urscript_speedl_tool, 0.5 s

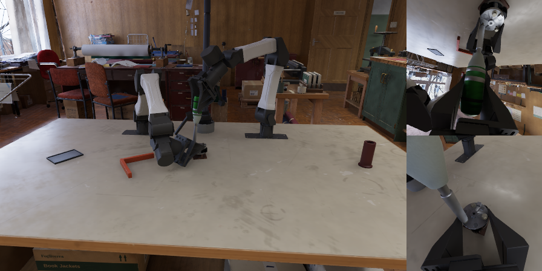R -22 424 1044, 66 54 52, 62 0 -79, 56. L -26 285 1064, -63 61 -48, 60 0 -80, 36. Camera 476, 0 35 94, 100 0 0

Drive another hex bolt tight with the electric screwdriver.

speedl(in_tool([0.000, 0.000, 0.000, 0.00, 0.00, 0.00]), a=5) # right
rq_move(99) # right
speedl(in_tool([-0.022, 0.003, 0.026, 0.00, 0.24, -0.02]), a=5) # left
rq_move(166) # left
